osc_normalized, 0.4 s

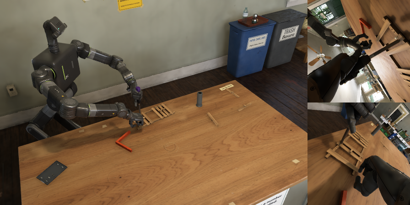R 594 -137 800, 0 0 -100, 66 75 0, 4, tips 18 34 106, 18 60 108, 7 44 74, -10 40 66, -21 39 59. L 616 9 928, 95 -16 -27, 19 98 7, 0, tips 64 -96 79, 21 -30 76, 5 -27 64, -11 -26 61, -29 -45 74. Base. Camera 1118 -1407 2001, -24 77 -59, 96 27 -5

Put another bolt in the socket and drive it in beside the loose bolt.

[0.000, 0.000, 0.000, 0.000, 0.000, 0.000, 0.92, 0.000, 0.000, 0.000, 0.000, 0.000, 0.000, 0.000, 0.000, 0.000, 0.000, 0.000, 0.000, 0.000, 0.000, 0.000, -0.007, -0.011, -0.004, -0.004, 0.003, 0.001, 1.00, 0.000, 0.000, 0.000, 0.000, 0.000, 0.000, 0.000, 0.000, 0.000, 0.000, 0.000, 0.000, 0.000, 0.000, 0.000, 0.000, 0.000, 0.000]
